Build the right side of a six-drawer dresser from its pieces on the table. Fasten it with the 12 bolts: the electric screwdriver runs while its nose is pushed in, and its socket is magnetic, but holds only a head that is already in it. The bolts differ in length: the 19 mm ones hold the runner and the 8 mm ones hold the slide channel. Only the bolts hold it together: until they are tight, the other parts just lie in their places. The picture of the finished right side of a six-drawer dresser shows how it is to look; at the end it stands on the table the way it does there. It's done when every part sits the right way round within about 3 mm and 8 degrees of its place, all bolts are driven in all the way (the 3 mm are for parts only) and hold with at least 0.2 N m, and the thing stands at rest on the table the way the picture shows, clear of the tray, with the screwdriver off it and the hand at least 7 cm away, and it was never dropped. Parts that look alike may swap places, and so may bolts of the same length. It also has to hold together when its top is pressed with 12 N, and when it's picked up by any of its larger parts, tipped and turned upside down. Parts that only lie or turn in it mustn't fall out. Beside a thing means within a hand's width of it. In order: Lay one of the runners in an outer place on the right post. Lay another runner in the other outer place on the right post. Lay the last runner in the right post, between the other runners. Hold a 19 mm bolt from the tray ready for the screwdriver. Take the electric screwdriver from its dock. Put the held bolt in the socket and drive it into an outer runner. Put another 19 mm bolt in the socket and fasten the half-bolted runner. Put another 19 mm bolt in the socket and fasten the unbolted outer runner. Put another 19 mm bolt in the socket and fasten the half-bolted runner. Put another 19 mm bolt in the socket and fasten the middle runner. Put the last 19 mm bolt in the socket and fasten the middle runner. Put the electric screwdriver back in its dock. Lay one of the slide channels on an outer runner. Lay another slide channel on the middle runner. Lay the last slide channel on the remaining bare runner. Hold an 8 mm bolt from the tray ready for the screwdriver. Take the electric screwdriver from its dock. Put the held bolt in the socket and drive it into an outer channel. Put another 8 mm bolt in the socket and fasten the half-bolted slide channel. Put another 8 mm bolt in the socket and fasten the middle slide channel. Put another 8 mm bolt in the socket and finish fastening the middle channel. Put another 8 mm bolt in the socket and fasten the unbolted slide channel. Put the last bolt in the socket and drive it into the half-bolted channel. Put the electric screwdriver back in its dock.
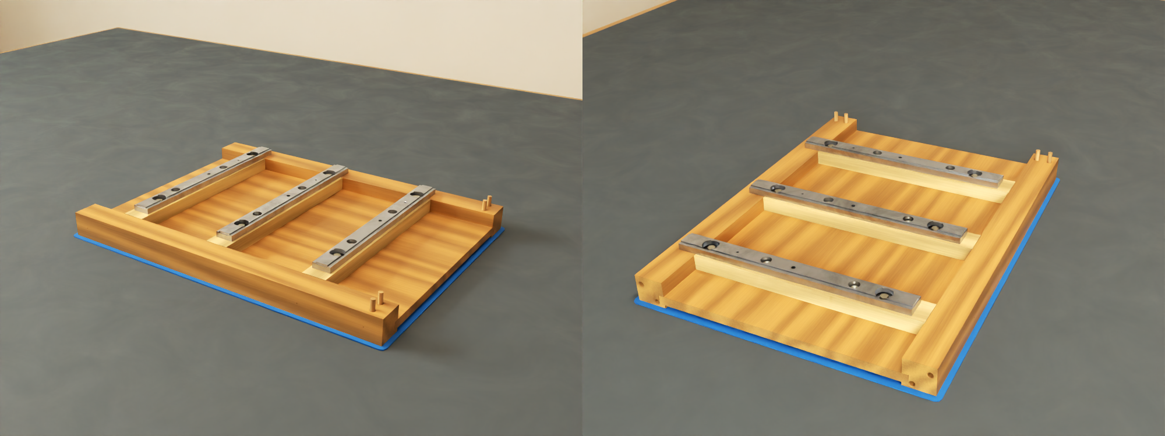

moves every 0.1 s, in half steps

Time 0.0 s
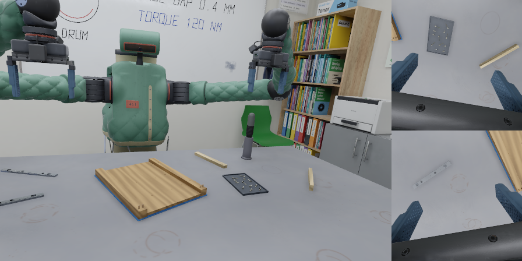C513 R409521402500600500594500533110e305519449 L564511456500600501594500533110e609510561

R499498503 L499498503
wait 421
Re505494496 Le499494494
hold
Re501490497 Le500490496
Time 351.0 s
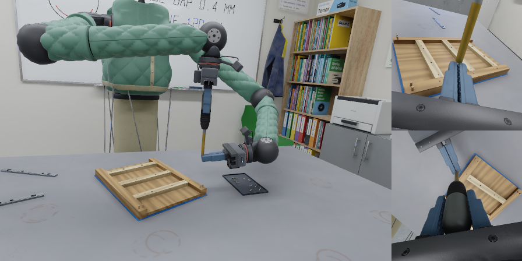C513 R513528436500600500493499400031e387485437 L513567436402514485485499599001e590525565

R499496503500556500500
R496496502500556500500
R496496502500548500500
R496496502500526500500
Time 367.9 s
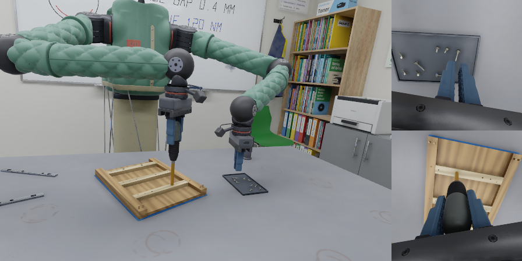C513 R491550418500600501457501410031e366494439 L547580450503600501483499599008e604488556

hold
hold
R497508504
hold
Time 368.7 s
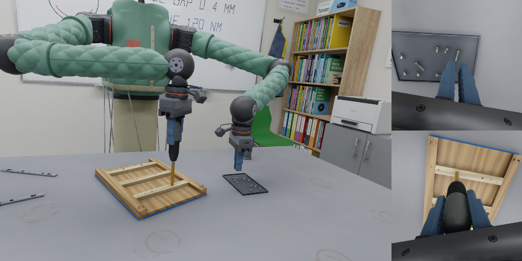C513 R491550418500600500457500410031e366494439 L547580450503600501483499599008e604488556

R496508502
hold
hold
hold
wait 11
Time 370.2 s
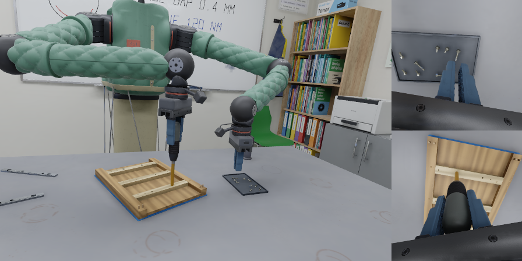C513 R491550418500600501457500410031e366494439 L547580450503600501483499599008e604488556

hold
hold
hold
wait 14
L498500501
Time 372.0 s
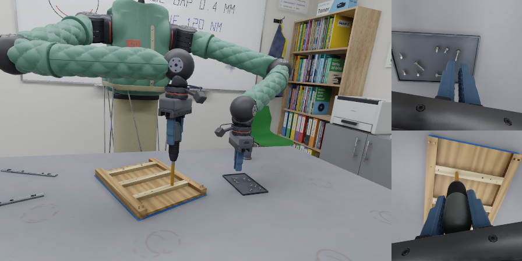C513 R491550418500600501457500410031e366494439 L547580450503600501483499599008e604488556

L496516502
L494534501499502498500
L494536501
L496526502e488514484
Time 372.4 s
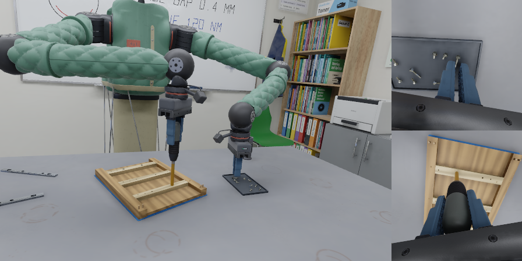C513 R491550418500600501457500410031e366494439 L546587451503600501484499599008e602491555

L498516501500500500500
L498510501
L498506501
hold
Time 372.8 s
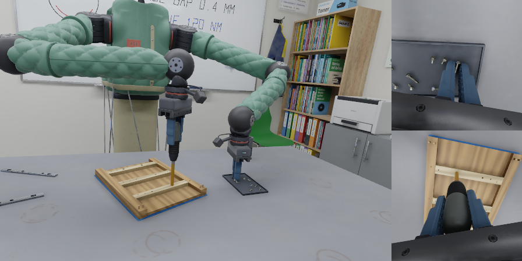C513 R491550418500600500457500410031e366494439 L546589450503600501484499599007e602492554

hold
hold
hold
hold
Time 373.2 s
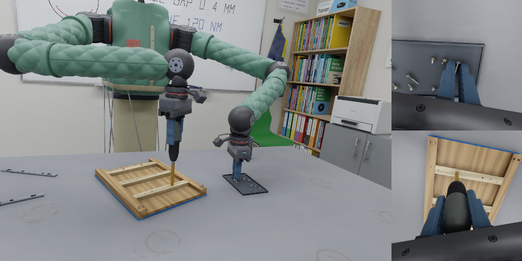C513 R491550418500600501457500410031e366494439 L546589450503600501484499599007e602492554

hold
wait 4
L499500503500500500503
L498500501500500500503
L498500501499500498503
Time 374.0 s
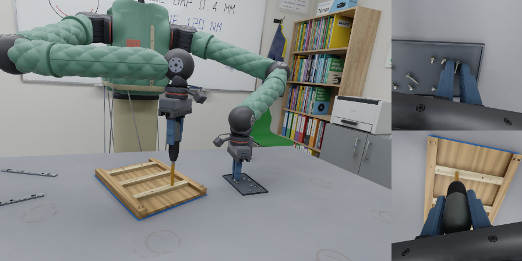C513 R491550418500600501457500410031e366494439 L546589450503600501484499599010e602492554

L498500501499500498491
hold
hold
hold
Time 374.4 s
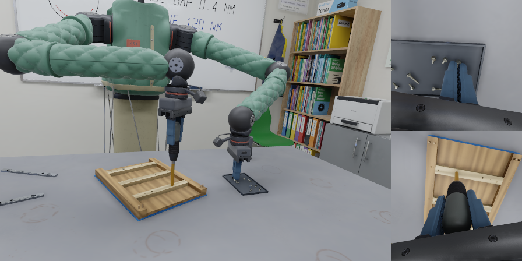C513 R491550418500600501457500410031e366494439 L546589450503600501484500599002e602492554

hold
hold
hold
hold
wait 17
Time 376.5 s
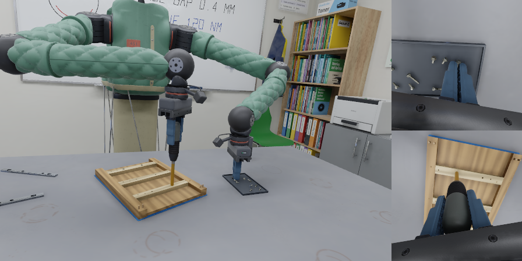C513 R491550418500600501457500410031e366494439 L546589450503600501484500599002e602492554

hold
hold
hold
hold
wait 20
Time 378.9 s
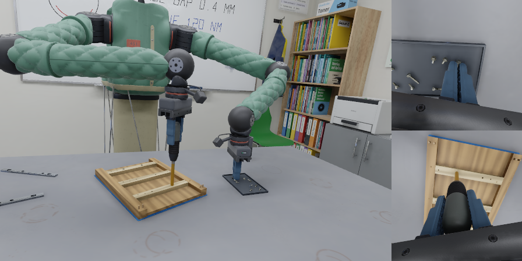C513 R491550418500600501457500410031e366494439 L546589450503600501484500599002e602492554

hold
hold
hold
hold
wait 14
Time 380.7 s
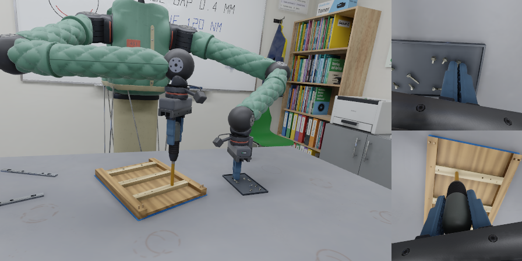C513 R491550418500600501457500410031e366494439 L546589450503600501484500599002e602492554

L499498503
L496476500
L491450495501500502500
L485448492499500516500
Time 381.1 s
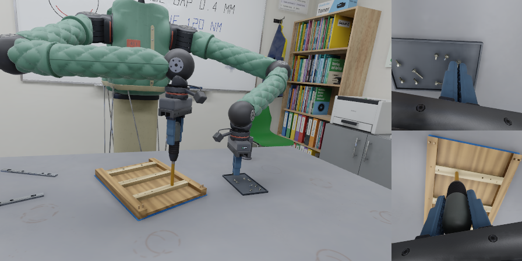C513 R491550418500600501457500410031e366494439 L545583449501600501484499599002e602490555

L478464491496500537500e507504519
L475478490493500550500
L473482486491500555500
R496498502 L471484485490500553500
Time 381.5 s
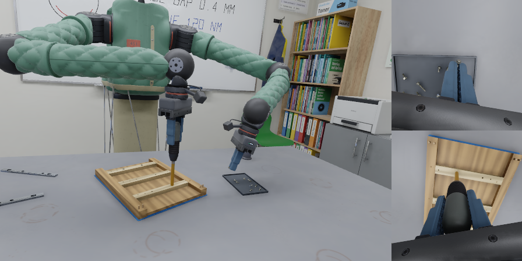C513 R491550418500600500457500410031e366494439 L540579447467594496484499599002e605492561

R496484502 L468482484491498555500
R496464502 L468480484490498553500
R500446504 L469480486490500553500e485550510
R523432516 L470476488490500553500
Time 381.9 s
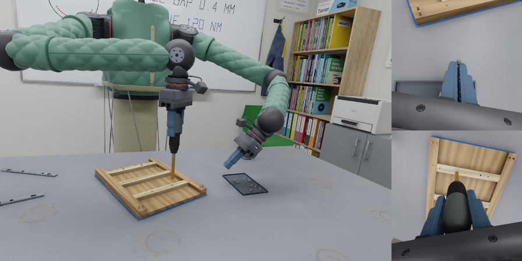C513 R492542419500600500457500410031e365491438 L534575443433574490484499599002e604500567

R550436530 L472476487490500553500
R568442541 L476478487490500553500
R576448544 L476478487492498553500
R578452547 L475478485492500553500
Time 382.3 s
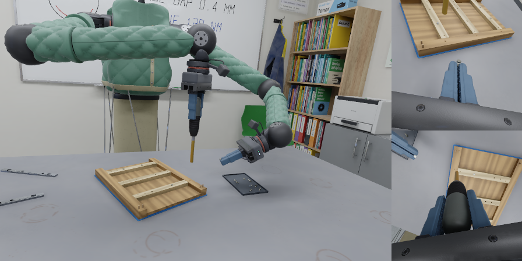C513 R507531427499600501457500410031e379486437 L529571440410542486484499599002e599513569

R578450547 L476476487493500550500
R575452546 L478480491494500543500e459558480
R570458544497500499500 L484484494495500531500
R551482533 L490490498497500517500
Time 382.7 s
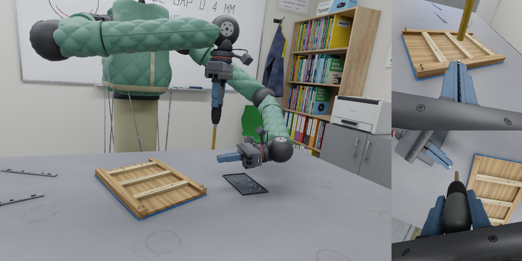C513 R523523436500600500457499410031e395482438 L526567437402515485484499599002e592524568

R526508518 L494494501
R508518507
L496498500500500500500
L496496502
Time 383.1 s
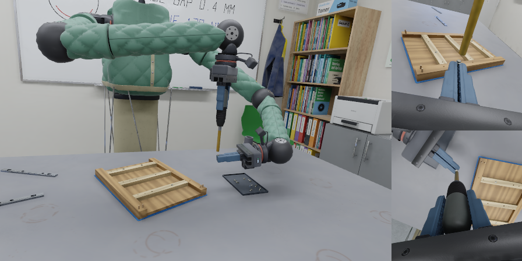C513 R526526438500600500457500410031e399483439 L526567437402514484484499599002e592525568

hold
hold
hold
L498498501
hold
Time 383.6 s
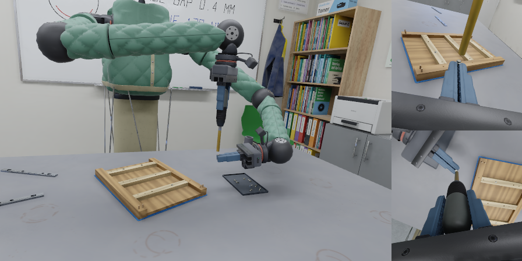C513 R526526438500600500457499410031e399483439 L526567438402514484484499599002e592525569

R496496502
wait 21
R500496500
R502498499
R503506501
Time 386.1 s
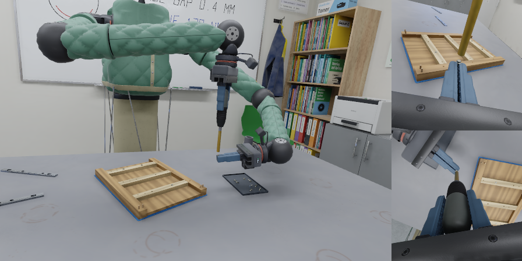C513 R526526437500600500457499410031e400483439 L526567438402514484484499599002e592525569

R499512503
R497508504
hold
hold
R496496502
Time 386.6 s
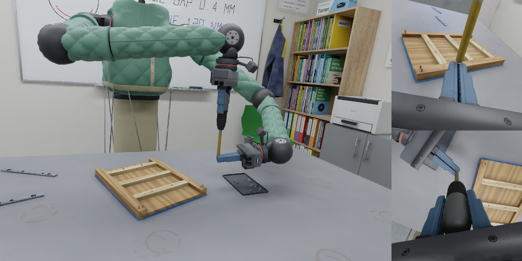C513 R526528438500600500457499410031e400484440 L526567438402514484484499599002e592525568

hold
R497498499
hold
R496496502
R497496504500500500500
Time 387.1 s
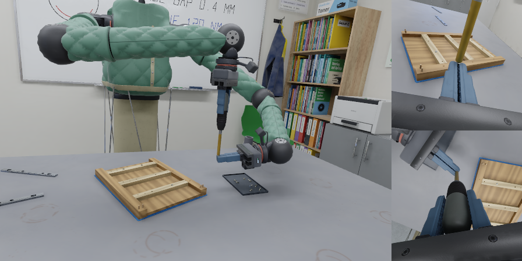C513 R526528437500600500457500410031e400484440 L526567438402514484484499599002e592525568

hold
hold
hold
Re510478498
hold
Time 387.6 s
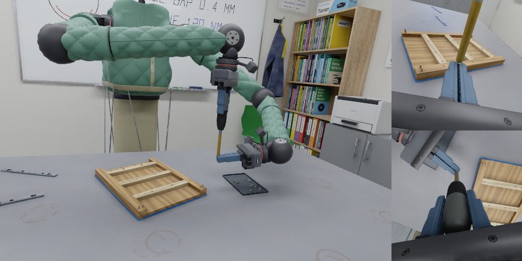C513 R526529438499600500457500410031e400482439 L526567438402514484484499599002e592525569

hold
R496498502
L498494501
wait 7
R496496502
hold
R497496504500498500500
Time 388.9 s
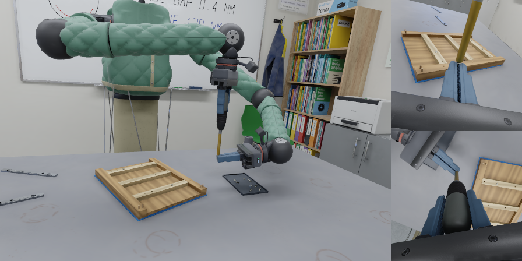C513 R526528437500600500457500410031e399481439 L526567438402514484484499599002e592525568

R497498504500482500500
R498496501500460500500
R498496501500448500500
R498496501500444500500
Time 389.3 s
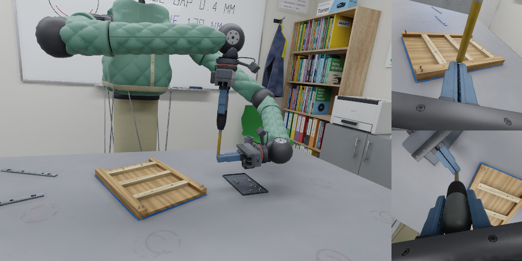C513 R526528437499600500480500402031e400479438 L526567438402514484484499599002e592525569

R496496502500444500500
R496496502500444500500
R496496502500444500500
R498496501500444500500
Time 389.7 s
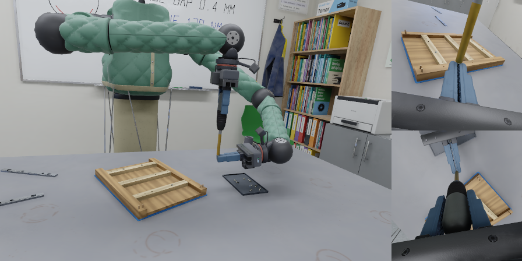C513 R526529437499600499522500403031e399477438 L526567438402514484484499599002e592525568

R498496501500444500500
R498496501500446500500
R496496502500462500500
hold
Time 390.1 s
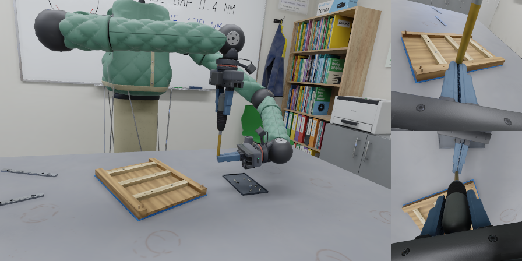C513 R527529437499600500556500417031e399475438 L526567438402514484484499599002e592525569

hold
hold
Re512496503
hold
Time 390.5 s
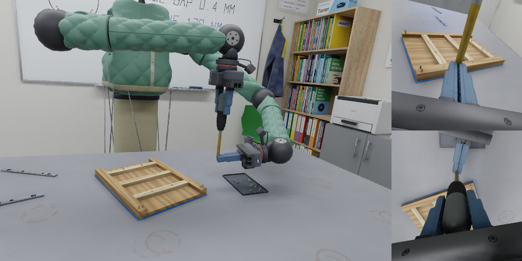C513 R526529437499600500556500417031e399474438 L526567438402514484484499599002e592525568

hold
R497498504
hold
hold
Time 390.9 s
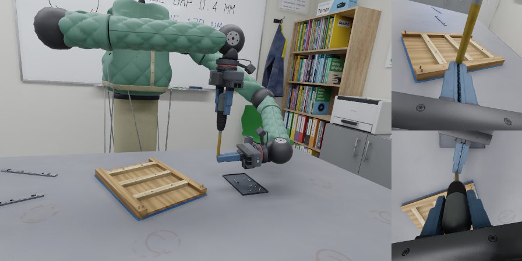C513 R526529437499600500556500417031e399474437 L526567438402514484484499599002e592525568

R496498502
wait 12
R498496501
hold
hold
hold
hold
hold
hold
L496496502500500500514
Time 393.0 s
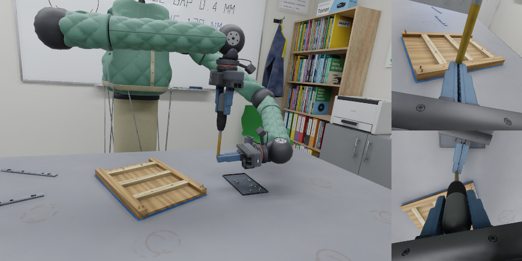C513 R527529437499600500556500417031e400474438 L526567438402514484484499599002e592525568

L496496502500500500507
hold
hold
hold
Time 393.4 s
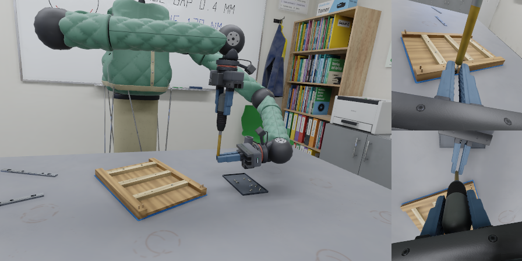C513 R527529437499600500556500417031e400474438 L526567438402514484484499599008e592525568

R496496502
hold
L514496502
L537492504
R483496497 L546496504508502489500e495502489
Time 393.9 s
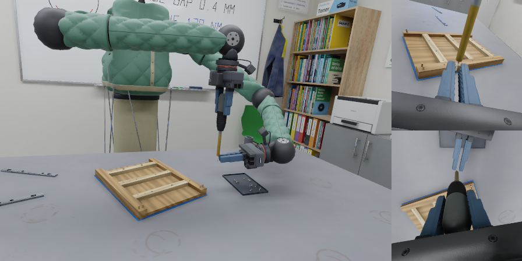C513 R526529437499600500556500417031e399474438 L529567438402514484484499599007e592524569

R461498488 L533502504520506473500
R437502470 L517506503528506462500
R423508455 L516506501532506456500
R419512450 L519510502531504454500
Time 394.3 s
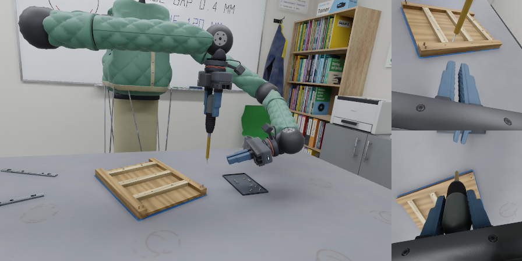C513 R515531431499600500556500417031e388475435 L535569438408539493486484598007e596516565

R417514446 L521508501532502451500
R420514452 L521508503530500450500
R418514453 L523506502528498451500
R418512453 L523506502527496450500
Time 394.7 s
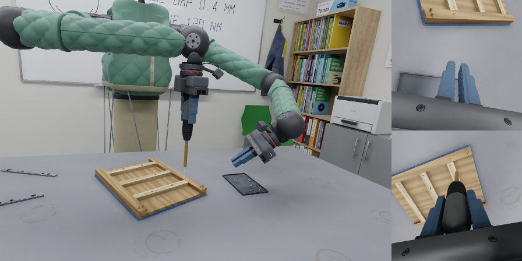C513 R498535420499600500556500417031e372476434 L540571439428569506478469592007e599503558

R420512452 L519504502525496450500e492452442
R420512449 L521502501524494449500
R425514449 L525504501522492448500
R442518461 L527504501519492447500
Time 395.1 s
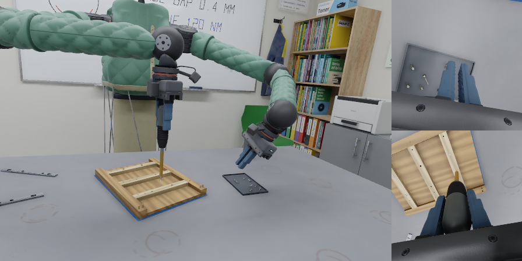C513 R482539409499600500556500417031e357477435 L545573439457588517461464585007e599493549

R467524482 L527502501517492448500
R487520495 L524500500516492446500
L524500500514490447500e468472433
R498496501 L523500498512490446500
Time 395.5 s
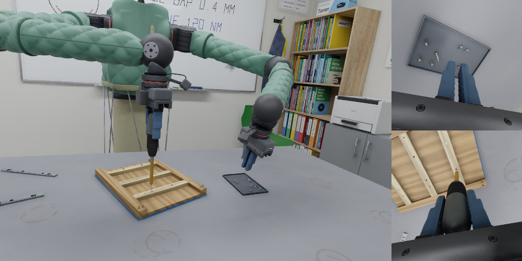C513 R477543406499600500556500417031e354478435 L551574438491596527443473577007e596486540

L521498499509490445500
L518500500507492446500
L516500501505492449500
L513510498503494461500e462502447
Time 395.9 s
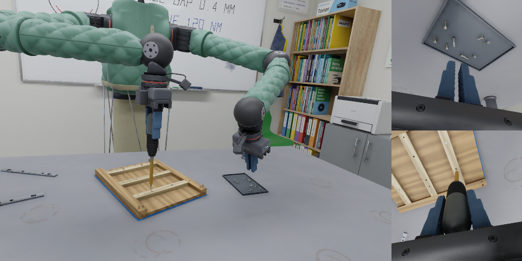C513 R477543406499600500556500417031e354478436 L556574438526591533431494572007e591482530

L508528498
L504526500
L499512503
hold
